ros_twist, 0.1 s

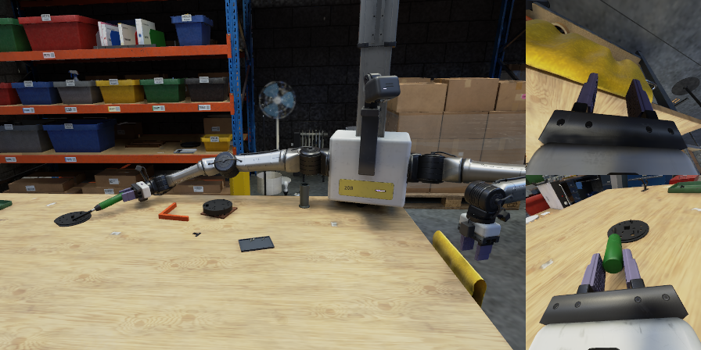R 333 -999 65, 83 -55 -9, -55 -84 0, 30. L 380 330 55, 0 0 -100, 87 50 0, 46. Base. Camera 1399 49 583, -89 -33 -31, -34 94 -3

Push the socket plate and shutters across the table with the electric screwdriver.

right_twist: {linear: {x: 0.003, y: 0.017, z: 0.003}, angular: {x: -0.02, y: 0.00, z: 0.12}}
right_gripper: {position: 0.020}
left_twist: {linear: {x: 0.000, y: 0.000, z: 0.000}, angular: {x: 0.00, y: 0.00, z: 0.00}}
left_gripper: {position: 0.046}
cmd_vel: {linear: {x: 0.000, y: 0.000}, angular: {z: 0.00}}
